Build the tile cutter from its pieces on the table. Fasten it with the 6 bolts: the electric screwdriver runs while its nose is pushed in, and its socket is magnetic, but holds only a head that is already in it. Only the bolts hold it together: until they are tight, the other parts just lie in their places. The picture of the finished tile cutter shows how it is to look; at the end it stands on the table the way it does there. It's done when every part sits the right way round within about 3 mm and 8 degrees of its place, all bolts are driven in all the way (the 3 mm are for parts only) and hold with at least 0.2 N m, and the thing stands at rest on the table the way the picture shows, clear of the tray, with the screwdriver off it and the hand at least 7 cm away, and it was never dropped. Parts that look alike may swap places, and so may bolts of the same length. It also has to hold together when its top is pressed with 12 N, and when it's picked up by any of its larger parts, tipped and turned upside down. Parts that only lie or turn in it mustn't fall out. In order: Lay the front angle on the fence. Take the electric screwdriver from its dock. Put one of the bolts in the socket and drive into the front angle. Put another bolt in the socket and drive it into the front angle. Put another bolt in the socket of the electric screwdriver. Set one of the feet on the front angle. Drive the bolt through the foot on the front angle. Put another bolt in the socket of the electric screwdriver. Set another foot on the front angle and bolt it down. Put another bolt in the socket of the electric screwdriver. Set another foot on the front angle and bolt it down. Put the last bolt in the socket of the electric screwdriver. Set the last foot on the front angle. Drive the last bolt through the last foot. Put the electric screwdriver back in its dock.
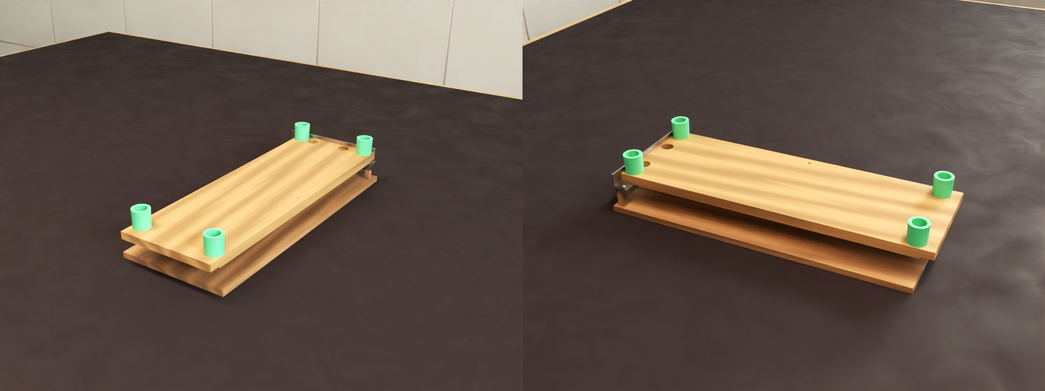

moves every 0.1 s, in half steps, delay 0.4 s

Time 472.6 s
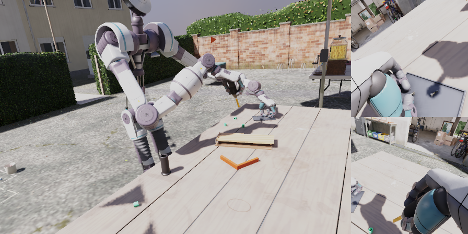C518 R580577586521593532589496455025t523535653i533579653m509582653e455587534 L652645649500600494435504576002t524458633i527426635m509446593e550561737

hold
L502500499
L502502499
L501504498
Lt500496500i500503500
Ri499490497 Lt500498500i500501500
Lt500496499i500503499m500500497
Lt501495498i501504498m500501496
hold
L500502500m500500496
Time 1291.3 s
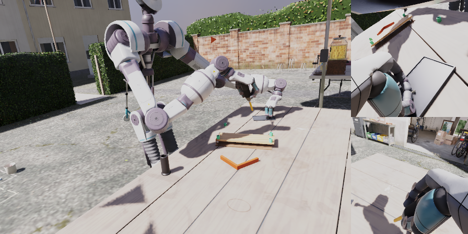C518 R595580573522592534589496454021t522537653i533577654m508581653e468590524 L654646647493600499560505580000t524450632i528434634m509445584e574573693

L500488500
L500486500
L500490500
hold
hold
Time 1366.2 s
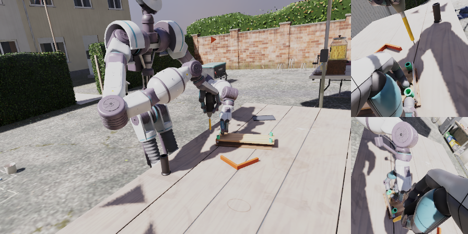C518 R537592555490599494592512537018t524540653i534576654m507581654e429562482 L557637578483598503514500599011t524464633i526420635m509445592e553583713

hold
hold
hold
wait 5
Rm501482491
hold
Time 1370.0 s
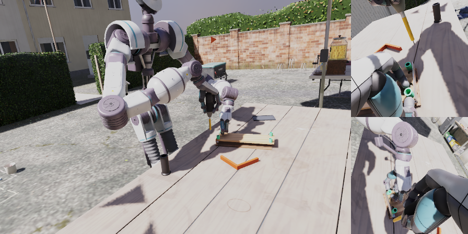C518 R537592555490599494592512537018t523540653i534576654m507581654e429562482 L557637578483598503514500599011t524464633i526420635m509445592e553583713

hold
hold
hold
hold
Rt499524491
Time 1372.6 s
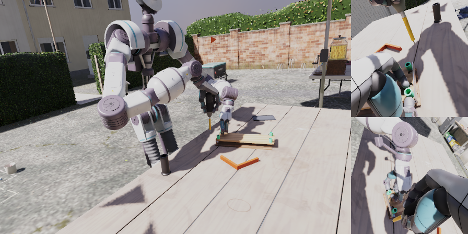C518 R537592555490599494592512537018t523539653i534575654m509581654e429562482 L557637578483598503514500599011t524464633i526420635m509445592e553583713

hold
R501496502t501524492 L500496500
R511496513 L504480501
R522494527e537508508 L508464500501500504500t500498500i500502500
R535492541 L518460496502500515500t500495500i500504500
R544490551t502524492 L527464493503500526500i500504500
R550492559499500498500 L534474491505500535500i501505500
R552492562m499480490 L534484491506500539500t500498500i501505500
R548500561 L532498490506500539500t500498500
R542508553 L528512489504500538500t500497500i500504500
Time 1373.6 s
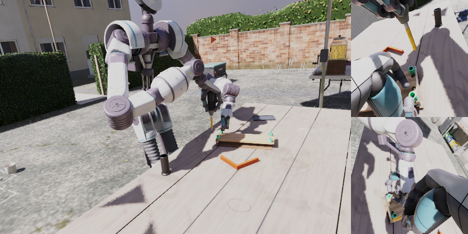C518 R541591560490599494592511537018t523539653i534575654m509581654e436564484 L558630578479598503514500599008t524462633i526421635m509445592e556581712

R531520539 L519528491503500534500t500497500i500504500
R522530525 L512540493503500526500t500496500i500504500
R511532513t500524492 L504542495503500513500t500496500i501505500
R501526504 L497534497t500496500i501504500
R498512499 L496518501t500496500i500503500
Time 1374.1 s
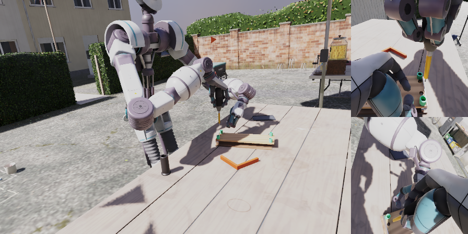C518 R554591576490599494592511537018t524540653i534575654m508581654e456570494 L565627575447585508514500599001t524458633i527428635m509445592e561582702

R498504499 Lt500496500
L499500502500500500500t500499500i499500500
Lt500498499i500503499m500501499
Rt500523492 Lt501497498i501504498m500501496
hold
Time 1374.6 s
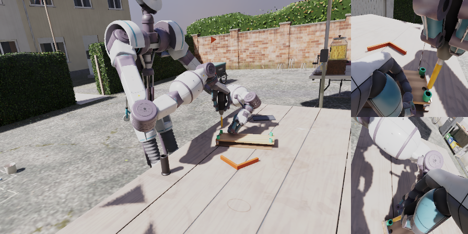C518 R557598579491599494592511537018t524540653i534575654m508581654e457574497 L566635574437577509514500599000t524453634i528434635m509445592e559585696

Li501504498m500500496
Lm500500496
Rt500524492 Lm500500496
Li500503499m500500496
Lm500500496
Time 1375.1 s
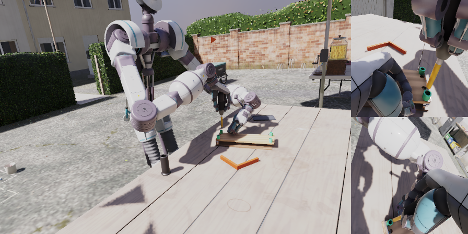C518 R557598579491599494592511537018t524540653i534575654m508581654e457574497 L566635575437577509514500599000t524451633i528435635m509446589e559585696

hold
Lm500499498
Rt500523492
Lm500499499
hold
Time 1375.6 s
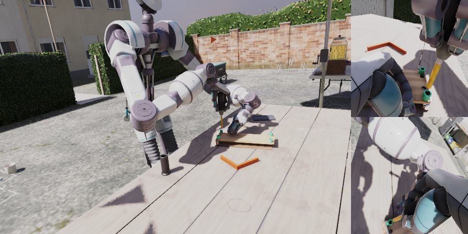C518 R557598579491599494592511537018t524540653i534575654m508581654e457574497 L566635575437577509514500599000t524451633i528435635m509446583e559585696

hold
hold
hold
hold
hold
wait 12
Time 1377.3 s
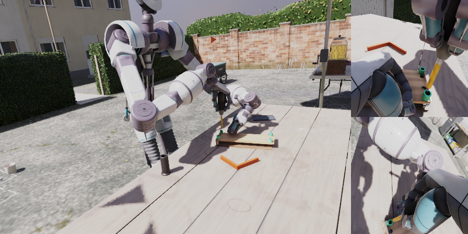C518 R557598579491599494592511537018t524540653i534575654m508581654e457574497 L566635575437577509514500599000t524451633i528435635m509445581e559585696

hold
hold
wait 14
Ri499494498
hold
hold
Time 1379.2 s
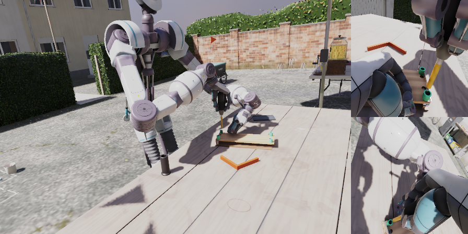C518 R557598579491599494592511537018t524540653i534575654m508581654e457574497 L566635575437577509514500599000t524451633i528435635m509445581e559585696

hold
Ri498495498
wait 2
Rt500524492i499494498
Ri499493498
hold
Rm499479489
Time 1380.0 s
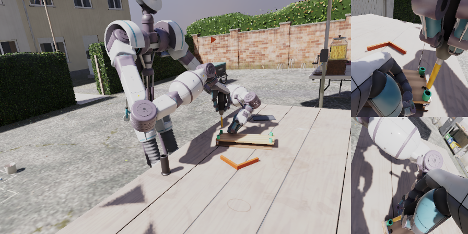C518 R557598579491599494592511537018t524540653i534576654m508581654e457574497 L566635575437577509514500599000t524451633i528435635m509445581e559585696

hold
hold
Rm500480490
hold
hold
hold
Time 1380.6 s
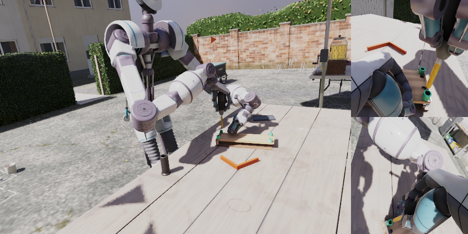C518 R557598579491599494592511537018t524540653i534575654m507581654e457574497 L566635575437577509514500599000t524451633i528435635m509445581e559585696

hold
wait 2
Ri499494498
Rt499524492
hold
hold
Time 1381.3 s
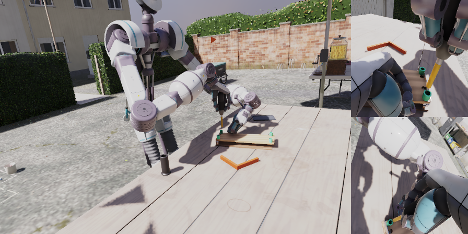C518 R557598579491599494592511537018t524540653i534575654m508581654e457574497 L566635575437577509514500599000t524451633i528435635m509445581e559585696

hold
Rt499523492
hold
hold
hold
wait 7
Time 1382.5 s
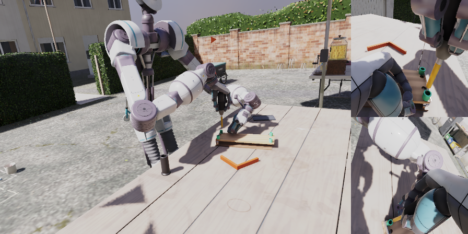C518 R557598579491599494592511537018t524540653i534575653m508581654e457574497 L566635575437577509514500599000t524451633i528435635m509445581e559585696

hold
hold
hold
hold
hold
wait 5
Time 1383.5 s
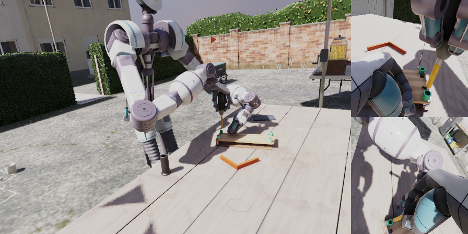C518 R557598579491599494592511537018t524540653i534575653m508581654e457574497 L566635575437577509514500599000t524451633i528435635m509445581e559585696

hold
hold
hold
hold
hold
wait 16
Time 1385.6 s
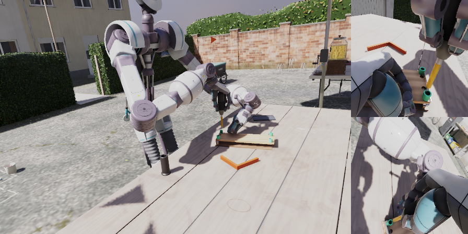C518 R557598579491599494592511537018t524540653i534575653m508581654e457574497 L566635575437577509514500599000t524451633i528435635m509445581e559585696

hold
hold
hold
hold
hold
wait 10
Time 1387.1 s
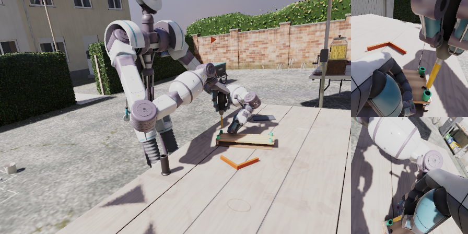C518 R557598579491599494592511537018t524540653i534575653m508581654e457574497 L566635575437577509514500599000t524451633i528435635m509445581e559585696

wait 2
Ri498495499
hold
Rt498523492
Ri499494498
hold
Rt499522492i499495498m500480490
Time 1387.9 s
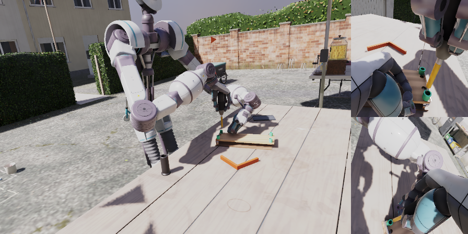C518 R557598579491599494592511537018t524540653i534576654m508581654e457574497 L566635575437577509514500599000t524451633i528435635m509445581e559585696

hold
Rm500481490
Rt499523492m499480490
Rt499524492
Ri499494498m499479489
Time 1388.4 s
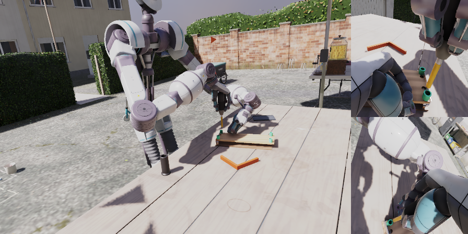C518 R557598579491599494592511537018t524540653i534575654m508581654e457574497 L566635575437577509514500599000t524451633i528435635m509445581e559585696

hold
hold
hold
hold
hold
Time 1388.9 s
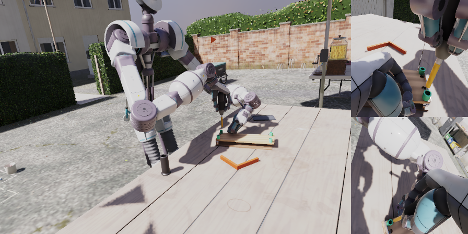C518 R557598579491599494592511537018t523540653i534575654m507581654e457574497 L566635575437577509514500599000t524451633i528435635m509445581e559585696

hold
hold
hold
hold
hold
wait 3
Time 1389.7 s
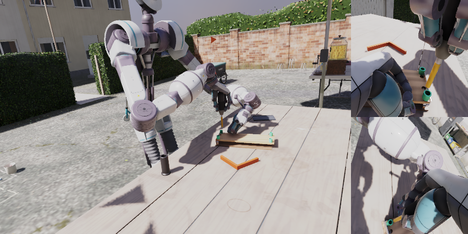C518 R557598579491599494592511537018t523540653i534575653m507581654e457574497 L566635575437577509514500599000t524451633i528435635m509445581e559585696

hold
hold
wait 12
Ri498494498
hold
hold
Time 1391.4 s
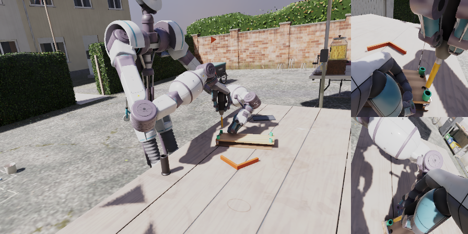C518 R557598579491599494592511537018t523540653i534575653m507581654e457574497 L566635575437577509514500599000t524451633i528435635m509445581e559585696

hold
hold
hold
hold
hold
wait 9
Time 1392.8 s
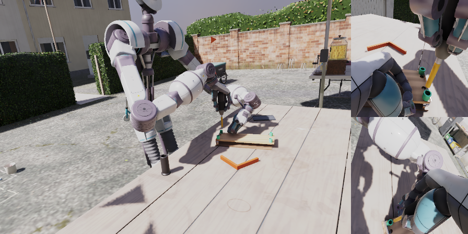C518 R557598579491599494592511537018t523540653i533575653m507581654e457574497 L566635575437577509514500599000t524451633i528435635m509445581e559585696

hold
hold
hold
hold
hold
Rt498524491
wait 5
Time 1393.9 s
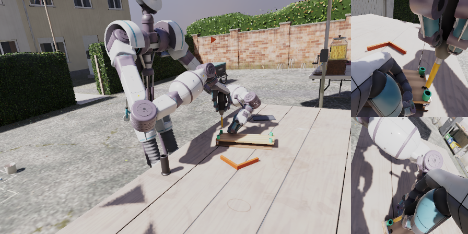C518 R557598579491599494592511537018t523540653i533575653m507581654e457574497 L566635575437577509514500599000t524451633i528435635m509445581e559585696

hold
hold
hold
hold
hold
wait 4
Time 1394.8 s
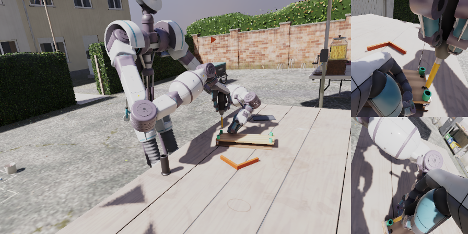C518 R557598579491599494592511537018t523540653i533575653m507581654e457574497 L566635575437577509514500599000t524451633i528435635m509445581e559585696

hold
hold
hold
hold
hold
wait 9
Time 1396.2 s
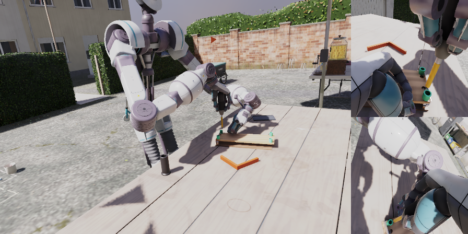C518 R557598579491599494592511537018t523540653i533575653m507581654e457574497 L566635575437577509514500599000t524451633i528435635m509445581e559585696

hold
hold
hold
hold
hold
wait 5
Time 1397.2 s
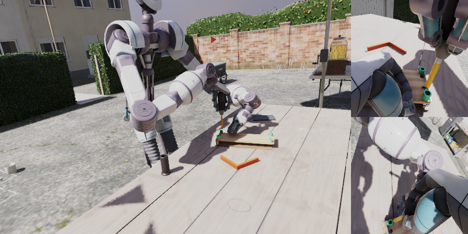C518 R557598579491599494592511537018t523540653i533575653m507581654e457574497 L566635575437577509514500599000t524451633i528435635m509445581e559585696

hold
Rt499524492
hold
hold
hold
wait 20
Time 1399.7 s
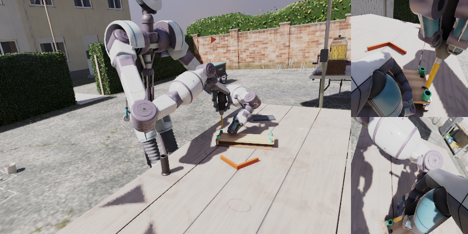C518 R557598579491599494592511537018t523540653i533575653m507581654e457574497 L566635575437577509514500599000t524451633i528435635m509445581e559585696

hold
hold
hold
hold
hold
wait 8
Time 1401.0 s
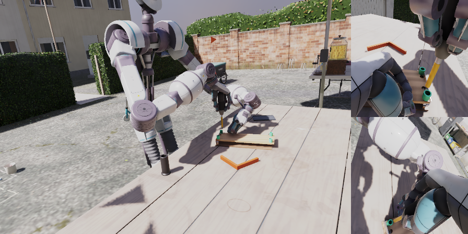C518 R557598579491599494592511537018t523540653i533575653m507581654e457574497 L566635575437577509514500599000t524451633i528435635m509445581e559585696

hold
hold
hold
hold
hold
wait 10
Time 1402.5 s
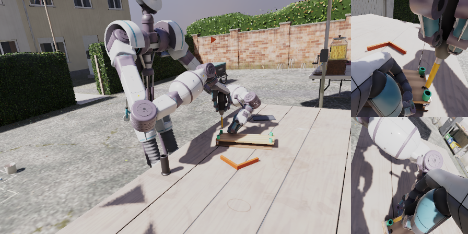C518 R557598579491599494592511537018t523540653i533575653m507581654e457574497 L566635575437577509514500599000t524451633i528435635m509445581e559585696

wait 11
R498498501
R493504504
R490510506
R495516505 L500500500
R498516501
R499514502
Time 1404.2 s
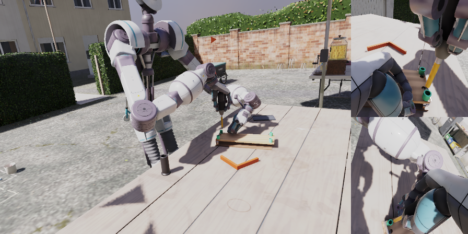C518 R557598579491599494592511537018t523540653i533575653m507581654e457574497 L566635575437577509514500599000t524451633i528435635m509445581e559585696

R500512500
R500508500
R500504500
hold
hold
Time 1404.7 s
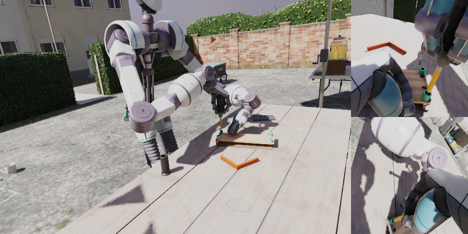C518 R556603580491599494592511537018t523540653i533575653m507581654e455575498 L566635575437577509514500599000t524451633i528435635m509445581e559585696

R500498500
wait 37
R502500501
R502504501t500524491
R500506500
R500506500
R500506500
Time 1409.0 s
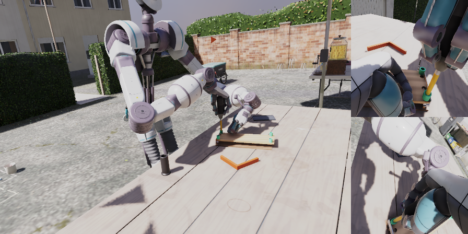C518 R556604580491599494592511537018t523540653i533575653m507581654e454576498 L566635575437577509514500599000t524451633i528435635m509445581e559585696

R500508500
Rm501480490
hold
R499504498
hold
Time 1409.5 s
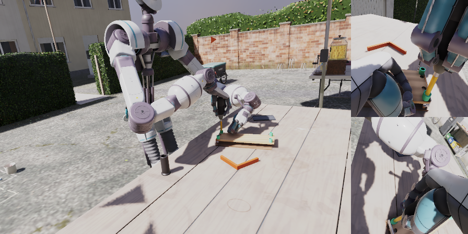C518 R556606580491599494592511537018t523540653i533575653m507581653e454576499 L566635575437577509514500599000t524451633i528435635m509445581e559585696

R498506499
hold
R501506498
hold
hold
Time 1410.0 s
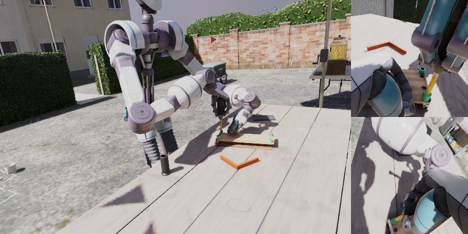C518 R556606580491599494592511537018t523539653i533575653m508581653e453576499 L566636575437577509514500599000t524451633i528435635m509445581e559585696

R502506501
hold
R499506502i499495499
R498506501
hold
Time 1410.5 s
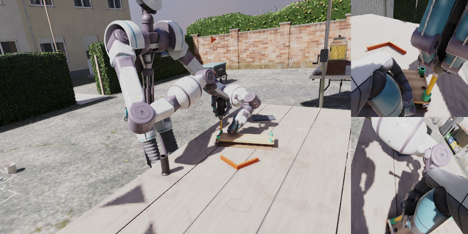C518 R556606580491599494592511537018t523539653i533575653m508581653e453576499 L566635575437577509514500599000t524451633i528435635m509445581e559585696

R496506499
hold
hold
R499506498
hold
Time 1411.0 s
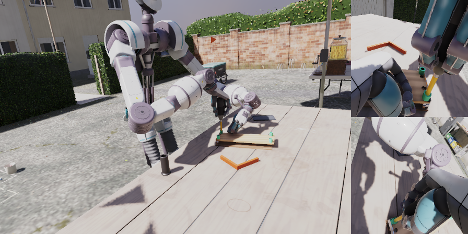C518 R556607580491599493592511537018t523539653i534574654m508581653e453577499 L566635575437577509514500599000t524451633i528435635m509445581e559585696

R500506500t501525492
R500506500499500502500
hold
hold
hold
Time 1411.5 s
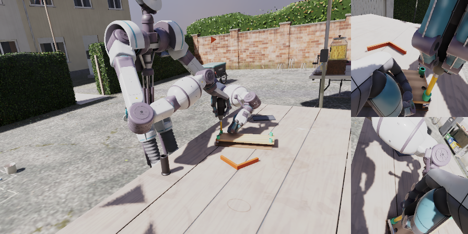C518 R556607580491599494592510537018t523539653i534574654m508581653e453577499 L566635575437577509514500599000t524451633i528435635m509445581e559585696

Rt501524492
Re479548546
hold
hold
Ri498496498m500480490
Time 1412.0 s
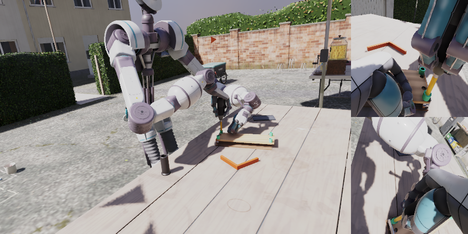C518 R556607580491599494592511537018t523539653i534575654m508581653e453577499 L566635575437577509514500599000t524451633i528435635m509445581e559585696

hold
hold
Ri499495499m499480490
hold
Rt500525491
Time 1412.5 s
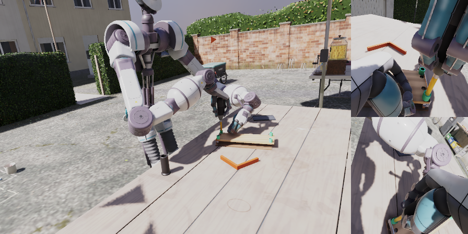C518 R556607580491599494592511537018t523539653i534575654m508581653e451582505 L566635575437577509514500599000t524451633i528435635m509445581e559585696

hold
hold
hold
Ri498494498
hold
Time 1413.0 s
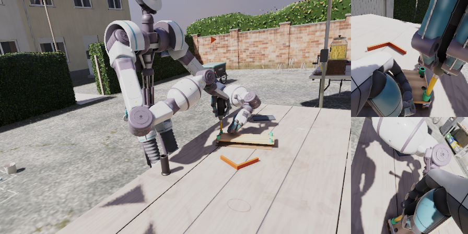C518 R556607580491599494592511537018t524539653i534575654m508581653e451583505 L566635575437577509514500599000t524451633i528435635m509445581e559585696

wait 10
R501508498
R499510498
R499512498
R499514498
R499514498
R499514498i499495498
hold
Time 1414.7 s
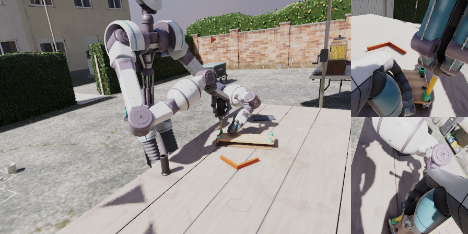C518 R556607580491599494592511537018t524539653i533575654m508581653e451583505 L566635575437577509514500599000t524451633i528435635m509445581e559585696

R499516498m500480490
hold
hold
hold
R499516496
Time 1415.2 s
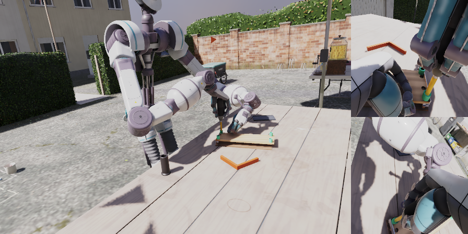C518 R556608580491599494592510537018t524539653i533575653m508581653e450583505 L566635575437577509514500599000t524451633i528435635m509445581e559585696

hold
hold
R499516498
hold
hold
